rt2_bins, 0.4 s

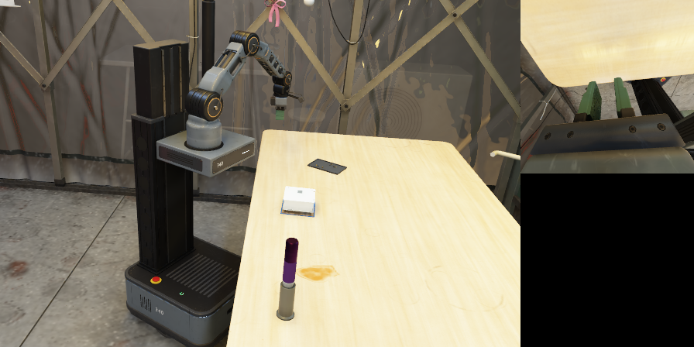R 100 515 896, 1 0 -100, 55 -83 0, 24. Base. Camera 1252 -1432 1613, -49 77 -41, 83 56 5

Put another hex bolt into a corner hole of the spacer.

0 138 126 128 128 128 125 191 128 128 128
